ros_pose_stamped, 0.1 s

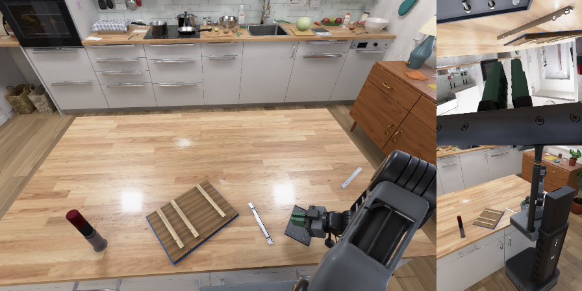R 400 -158 82, 44 71 -54, -86 51 -2, 9. Base. Camera 23 161 829, 73 -5 -68, -7 -100 0
pose: {position: {x: 0.3997, y: -0.1575, z: 0.0820}, orientation: {x: -0.438, y: 0.761, z: 0.227, w: 0.421}}
gripper: {position: 0.0095}
base: {forward: 0.0000, left: 0.0000, turn_left: 0.000}

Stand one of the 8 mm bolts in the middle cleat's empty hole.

pose: {position: {x: 0.3836, y: -0.2023, z: 0.0678}, orientation: {x: -0.422, y: 0.763, z: 0.232, w: 0.432}}
gripper: {position: 0.0097}
